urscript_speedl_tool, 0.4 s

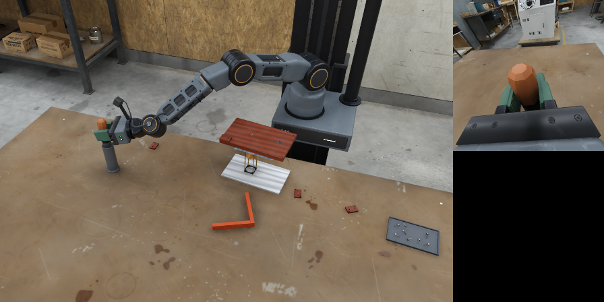R -425 809 1049, -98 17 6, 6 0 100, 29. Base. Camera 979, 0 65 76, 100 0 0

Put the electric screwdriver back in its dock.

speedl(in_tool([-0.010, -0.001, 0.003, 0.00, 0.00, 0.00]), a=5)
rq_move(113)
set_base([0.000, 0.000, 0.000])
